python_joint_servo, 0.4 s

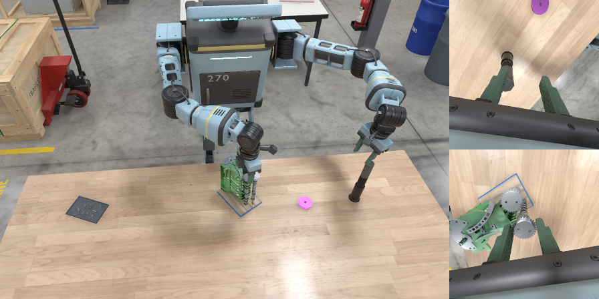R joints 104 0 -91 57 -91 88 -48, 556 23 225, -1 1 -100, 96 27 -1, 37. L joints 115 57 -101 68 -76 91 -55, 532 458 271, -8 -13 -99, -91 -40 13, 52. Torso joints 478. Base. Camera 1338 -128 1191, -69 6 -72, 9 100 0
right.servo_j([1.821, -0.003, -1.587, 1.001, -1.589, 1.535, -0.841])
right.gripper.move(0.037)
left.servo_j([2.013, 0.987, -1.767, 1.188, -1.323, 1.593, -0.963])
left.gripper.move(0.052)
torso.move(0.478)
base.move(0.000, 0.000, 0.000)

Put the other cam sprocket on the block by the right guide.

right.servo_j([1.816, -0.003, -1.588, 0.997, -1.589, 1.533, -0.844])
right.gripper.move(0.027)
left.servo_j([2.031, 1.014, -1.813, 1.213, -1.449, 1.512, -1.038])
torso.move(0.479)
